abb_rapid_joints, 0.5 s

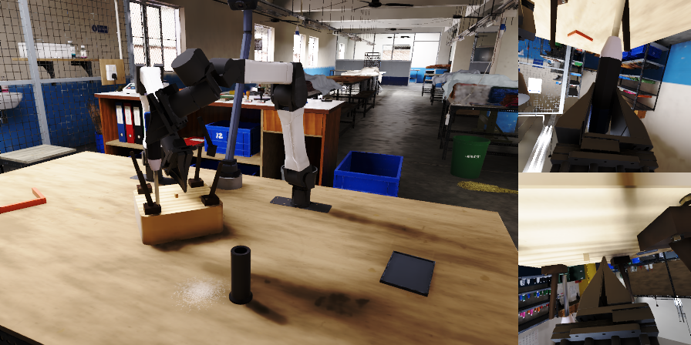R joints 48 2 118 14 79 -10, 323 26 859, 34 65 -68, -89 46 0, 0. L joints 21 14 73 42 45 -30, 455 37 1031, 26 -86 -45, 96 28 0, 33. Camera 1135 604 1220, -88 -37 -30, -39 92 2
T_ROB_R: MoveAbsJ [47.9,2.3,117.8,13.6,79.5,-10.0], vmax, fine, tool0;
T_ROB_R: g_MoveTo 0.0;
T_ROB_L: MoveAbsJ [20.9,13.8,73.4,42.2,44.8,-30.4], vmax, fine, tool0;
T_ROB_L: g_MoveTo 33.1;

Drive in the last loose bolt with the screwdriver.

T_ROB_L: MoveAbsJ [20.9,13.8,73.2,42.4,45.0,-30.5], vmax, fine, tool0;
T_ROB_L: g_MoveTo 23.1;
